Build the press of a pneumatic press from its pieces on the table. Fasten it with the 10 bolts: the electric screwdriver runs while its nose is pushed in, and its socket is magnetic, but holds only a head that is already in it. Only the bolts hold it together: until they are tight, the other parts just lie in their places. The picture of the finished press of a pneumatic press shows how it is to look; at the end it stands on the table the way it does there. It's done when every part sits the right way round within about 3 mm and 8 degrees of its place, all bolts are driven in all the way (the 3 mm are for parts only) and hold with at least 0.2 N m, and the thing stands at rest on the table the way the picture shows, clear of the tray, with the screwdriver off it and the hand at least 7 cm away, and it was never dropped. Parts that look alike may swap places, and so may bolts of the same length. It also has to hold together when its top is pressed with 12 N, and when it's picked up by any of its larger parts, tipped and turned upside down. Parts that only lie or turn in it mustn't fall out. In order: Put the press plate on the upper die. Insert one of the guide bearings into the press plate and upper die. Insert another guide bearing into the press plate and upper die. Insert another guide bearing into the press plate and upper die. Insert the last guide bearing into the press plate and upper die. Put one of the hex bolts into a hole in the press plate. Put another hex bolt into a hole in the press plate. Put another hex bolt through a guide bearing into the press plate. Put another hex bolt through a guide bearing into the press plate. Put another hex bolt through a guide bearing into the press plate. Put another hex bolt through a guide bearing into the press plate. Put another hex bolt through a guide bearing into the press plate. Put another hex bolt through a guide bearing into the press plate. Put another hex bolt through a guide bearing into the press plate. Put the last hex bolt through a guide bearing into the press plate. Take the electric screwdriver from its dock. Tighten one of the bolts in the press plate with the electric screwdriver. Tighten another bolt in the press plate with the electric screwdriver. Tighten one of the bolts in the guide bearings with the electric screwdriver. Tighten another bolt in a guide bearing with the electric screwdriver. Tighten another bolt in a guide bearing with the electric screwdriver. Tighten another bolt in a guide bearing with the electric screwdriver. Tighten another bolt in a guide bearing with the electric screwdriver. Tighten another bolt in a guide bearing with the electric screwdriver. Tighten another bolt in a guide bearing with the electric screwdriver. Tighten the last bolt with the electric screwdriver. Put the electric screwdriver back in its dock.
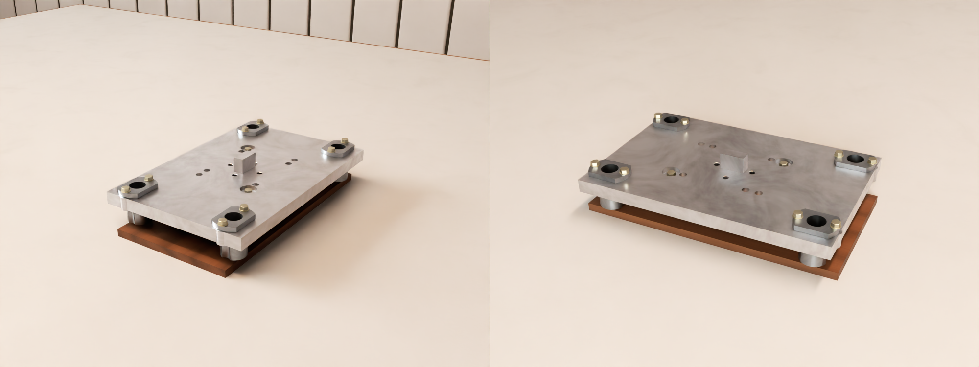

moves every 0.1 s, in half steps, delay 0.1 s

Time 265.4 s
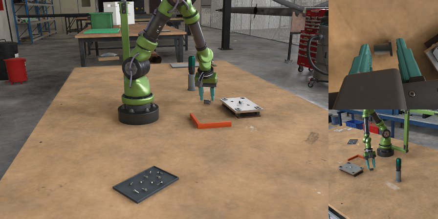C518 R549604597511594533597497475040e510490541

R506490498488454498500
R507494497488450498500
R507494497490446497500
R507494497491446499500
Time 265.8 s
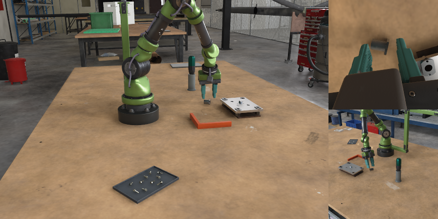C518 R550601597502596528599495511040e513492537

R505496496492448501500
R505500496494448500500
R506500498496446501500
R506500498497446503500
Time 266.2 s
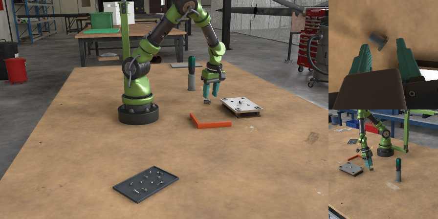C518 R551601596493597522589496545040e518497534

R506502498497448503500
R506502498500450504500
R506502498500454504500
R506502498501458504500
